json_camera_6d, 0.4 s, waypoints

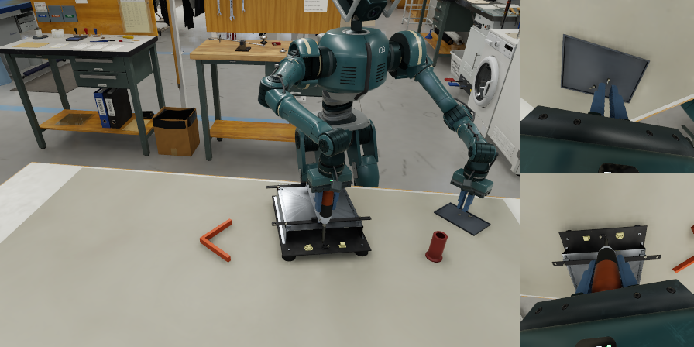R 185 91 1057, 0 81 58, -97 14 -19, 34. L 692 113 1276, 0 85 53, -59 -42 69, 10. Base. Camera 822, -2 -85 -53
{"right": {"position": [0.185, 0.091, 1.057], "rotation": [0.237, 0.563, -0.791, -0.971, 0.140, -0.192], "gripper": 0.034}, "left": {"position": [0.692, 0.113, 1.276], "rotation": [-0.807, 0.311, -0.502, -0.590, -0.423, 0.687], "gripper": 0.010}, "base": [0.000, 0.000, 0.000]}

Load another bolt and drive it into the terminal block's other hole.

{"right": {"position": [0.186, 0.095, 1.060], "rotation": [0.237, 0.560, -0.794, -0.972, 0.139, -0.192], "gripper": 0.000}, "left": {"position": [0.693, 0.117, 1.280], "rotation": [-0.806, 0.322, -0.497, -0.592, -0.419, 0.688], "gripper": 0.010}, "base": [0.000, 0.000, -0.001]}
